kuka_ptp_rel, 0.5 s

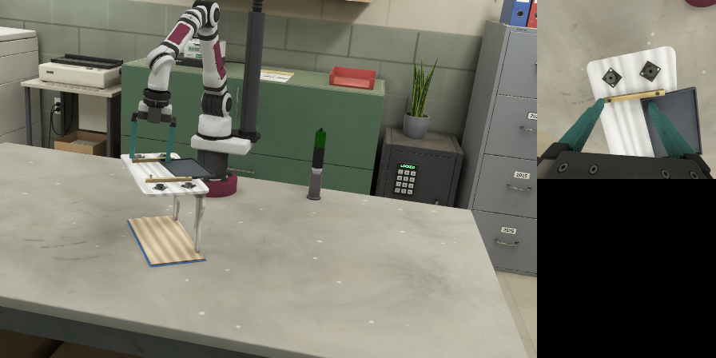R joints 7 19 100 -24 69 -43, 387 -65 211, 2 -8 -100, -32 94 -8, 80. Camera 1778 473 669, -94 -15 -32, -19 98 9

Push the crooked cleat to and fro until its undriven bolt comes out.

PTP_REL {A1 0.06, A2 -1.17, A3 -0.92, A4 -0.53, A5 2.20, A6 -21.38}
GRIP(40.0)
